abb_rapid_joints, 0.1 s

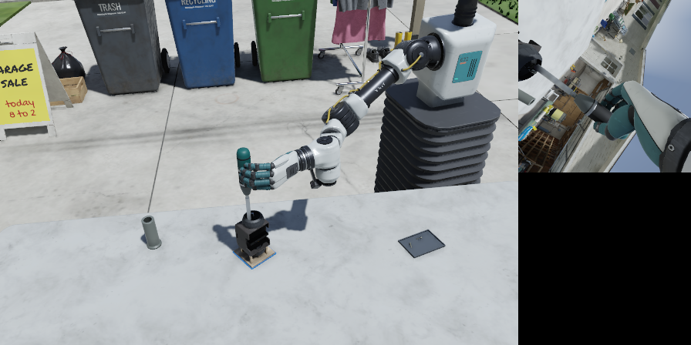R joints 26 59 62 -30 -58 -9, 380 -842 1066, -48 -88 -3, 88 -48 -5, 30, tips 16 21 124, 21 67 124, 5 65 126, -13 64 121, -28 63 109. Torso joints 288. Base. Camera 1325 -998 1750, -80 16 -58, 24 97 -6
MoveAbsJ [25.8,59.0,61.6,-30.0,-58.0,-8.8], vmax, fine, tool0;
g_MoveTo 29.7;
Set_thumb [16.4,21.1,124.5];
Set_index [20.5,66.5,124.4];
Set_middle [4.7,65.0,125.8];
Set_ring [-12.6,63.7,121.2];
Set_little [-27.9,63.0,109.2];
Set_torso [287.6];
Set_base [0.0,0.0,0.0];

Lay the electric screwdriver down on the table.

MoveAbsJ [26.7,60.2,63.2,-28.4,-59.1,-10.9], vmax, fine, tool0;
g_MoveTo 15.0;
Set_thumb [16.4,55.1,113.4];
Set_index [20.5,54.2,121.3];
Set_middle [4.9,51.1,120.0];
Set_ring [-11.6,58.7,119.2];
Set_base [0.2,0.1,0.0];
